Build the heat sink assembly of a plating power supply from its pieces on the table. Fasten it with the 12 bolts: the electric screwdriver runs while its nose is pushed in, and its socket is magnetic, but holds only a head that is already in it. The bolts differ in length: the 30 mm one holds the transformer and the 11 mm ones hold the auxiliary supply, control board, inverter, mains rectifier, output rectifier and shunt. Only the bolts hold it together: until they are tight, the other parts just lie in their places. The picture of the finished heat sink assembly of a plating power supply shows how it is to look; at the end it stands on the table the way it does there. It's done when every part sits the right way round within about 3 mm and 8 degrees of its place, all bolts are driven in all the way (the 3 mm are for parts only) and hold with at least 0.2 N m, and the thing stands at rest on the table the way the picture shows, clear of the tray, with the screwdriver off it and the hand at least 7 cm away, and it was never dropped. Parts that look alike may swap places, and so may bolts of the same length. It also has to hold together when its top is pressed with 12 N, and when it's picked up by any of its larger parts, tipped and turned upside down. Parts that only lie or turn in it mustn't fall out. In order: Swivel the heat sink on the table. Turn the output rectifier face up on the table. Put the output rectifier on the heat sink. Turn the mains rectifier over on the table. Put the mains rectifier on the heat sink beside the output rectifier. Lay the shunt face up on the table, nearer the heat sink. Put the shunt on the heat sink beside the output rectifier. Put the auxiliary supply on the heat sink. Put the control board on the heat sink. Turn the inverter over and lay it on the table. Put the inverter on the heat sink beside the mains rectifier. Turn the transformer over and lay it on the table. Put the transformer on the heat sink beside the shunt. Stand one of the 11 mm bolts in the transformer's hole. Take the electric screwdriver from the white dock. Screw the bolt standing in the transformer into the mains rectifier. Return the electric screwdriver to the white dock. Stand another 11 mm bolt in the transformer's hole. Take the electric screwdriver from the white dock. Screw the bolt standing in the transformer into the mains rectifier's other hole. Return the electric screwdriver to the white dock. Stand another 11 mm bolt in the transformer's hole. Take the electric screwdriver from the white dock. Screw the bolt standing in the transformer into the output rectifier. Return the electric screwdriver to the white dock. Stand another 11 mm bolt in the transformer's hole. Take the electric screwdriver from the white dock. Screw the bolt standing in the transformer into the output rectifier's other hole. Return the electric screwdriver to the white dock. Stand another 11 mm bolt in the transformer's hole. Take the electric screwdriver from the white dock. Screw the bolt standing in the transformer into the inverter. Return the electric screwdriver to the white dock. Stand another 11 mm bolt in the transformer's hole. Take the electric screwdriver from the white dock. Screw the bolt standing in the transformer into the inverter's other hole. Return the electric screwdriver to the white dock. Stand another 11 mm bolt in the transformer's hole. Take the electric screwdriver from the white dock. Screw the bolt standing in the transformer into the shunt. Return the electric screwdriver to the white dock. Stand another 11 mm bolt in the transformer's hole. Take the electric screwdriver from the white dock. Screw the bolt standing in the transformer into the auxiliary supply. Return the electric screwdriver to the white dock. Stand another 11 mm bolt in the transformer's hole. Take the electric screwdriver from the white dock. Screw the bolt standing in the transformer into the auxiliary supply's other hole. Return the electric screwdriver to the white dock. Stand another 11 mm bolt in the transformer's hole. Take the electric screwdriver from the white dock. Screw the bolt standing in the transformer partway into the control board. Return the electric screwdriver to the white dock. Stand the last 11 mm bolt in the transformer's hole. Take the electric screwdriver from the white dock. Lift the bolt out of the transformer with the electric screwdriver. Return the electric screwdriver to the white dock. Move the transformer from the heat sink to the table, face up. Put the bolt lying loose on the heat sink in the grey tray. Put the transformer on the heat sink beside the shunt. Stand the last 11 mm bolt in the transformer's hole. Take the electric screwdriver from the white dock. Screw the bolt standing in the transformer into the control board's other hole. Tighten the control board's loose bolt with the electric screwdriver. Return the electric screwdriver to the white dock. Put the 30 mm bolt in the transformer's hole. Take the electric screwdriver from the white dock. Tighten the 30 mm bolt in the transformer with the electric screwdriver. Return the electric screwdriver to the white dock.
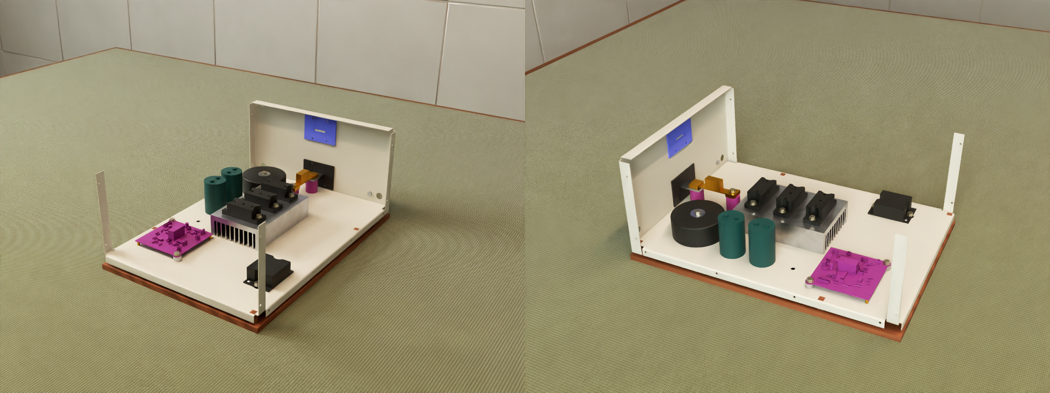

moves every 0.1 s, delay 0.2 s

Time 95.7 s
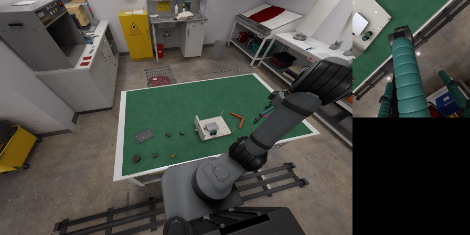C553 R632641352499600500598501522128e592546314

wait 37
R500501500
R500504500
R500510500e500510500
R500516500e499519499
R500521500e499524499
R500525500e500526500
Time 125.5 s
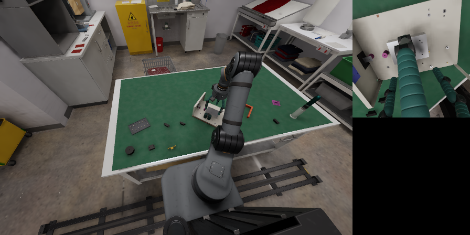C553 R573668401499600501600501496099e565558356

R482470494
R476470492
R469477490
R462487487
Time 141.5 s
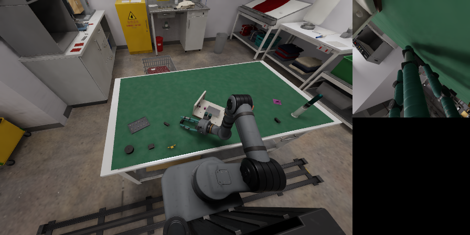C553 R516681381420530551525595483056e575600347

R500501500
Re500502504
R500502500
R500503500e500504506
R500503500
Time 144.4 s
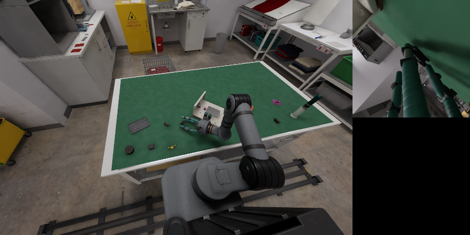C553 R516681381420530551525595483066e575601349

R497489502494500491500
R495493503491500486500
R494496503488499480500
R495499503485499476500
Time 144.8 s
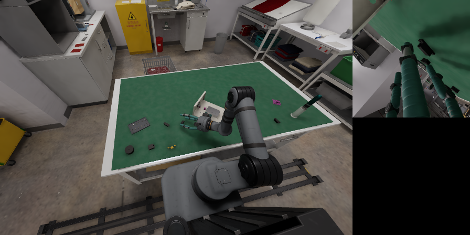C553 R515676381422538550532592479072e572589348

R495501503484500475500e464446488
R495500503485501476500
R496499502486501477500
R497499502487501479500
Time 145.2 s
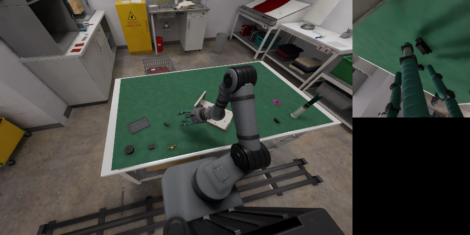C553 R512675382442574535562568461071e560565346

R498499504491501484500
R498499504494500488500
R499499502495500491500
R499499502496500492500
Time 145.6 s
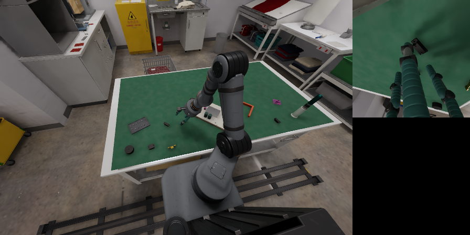C553 R511674383464591521576542451071e546553345

R498500502496500492500
R498500501495500491500
R497500501495500491500
R497500501495500491500
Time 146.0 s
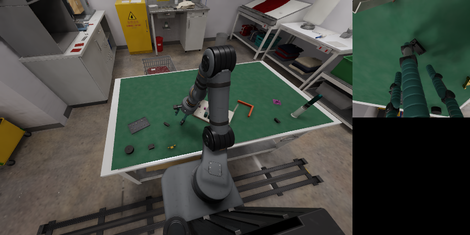C553 R511674383475596514581529448071e536550348

R498500500495500491500
R500501500495500491500
R500501500495500491500
R500500500495500491500
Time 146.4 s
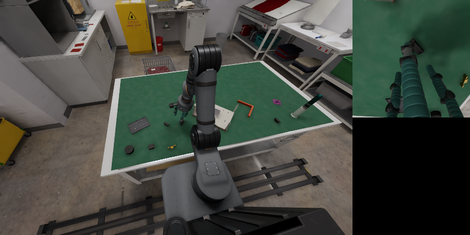C553 R510673383487599507583515447071e526549349

R500499501496500492500
R500500501497500494500
hold
hold
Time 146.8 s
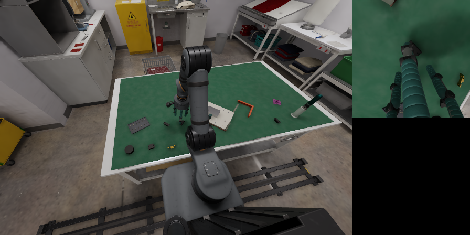C553 R510673384498600500584501446071e519551350

hold
hold
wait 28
R500500500500501500481
R501500500500504500500
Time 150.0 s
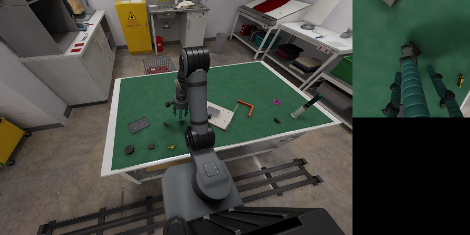C553 R510673384500600500584500446071e517551351

R502500499500507500500
R504501498500514500500
R505501498500521500500
R506501497500526500500
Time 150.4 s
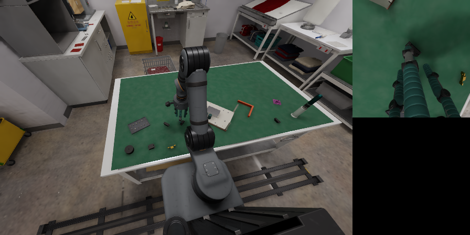C553 R510674383500600500580500439051e517551350

R507501496500531500500
R508502496500534500500
R508502496500534500500
R507502497500532500500
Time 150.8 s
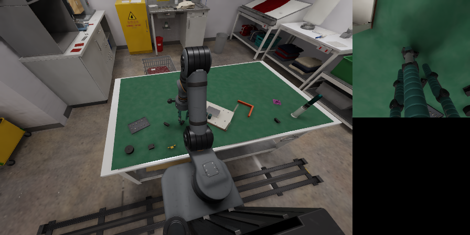C553 R513674382500600499553500415052e518551350

R506501498500528499500
R505501498500520499500
R503501498500512500500
R501500499500506500500
